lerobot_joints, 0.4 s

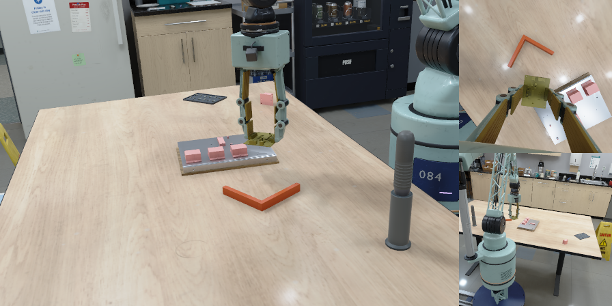R joints 48 22 131 2 27 131, 391 -399 123, 2 0 -100, -2 -100 0, 68. Torso joints 5. Base. Camera 1488 57 550, -83 -42 -38, -43 90 -6
{"j1.pos": 48.4, "j2.pos": 21.8, "j3.pos": 131.0, "j4.pos": 2.2, "j5.pos": 27.1, "j6.pos": 131.0, "grip.pos": 39, "t1.pos": 5.4, "forward.pos": 0.0, "left.pos": 0.0, "turn_left.pos": 0.0}

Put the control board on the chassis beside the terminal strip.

{"j1.pos": 55.0, "j2.pos": 22.6, "j3.pos": 131.1, "j4.pos": -0.3, "j5.pos": 26.2, "j6.pos": 144.6, "grip.pos": 33, "t1.pos": 5.4, "forward.pos": -0.2, "left.pos": -0.1, "turn_left.pos": 0.0}
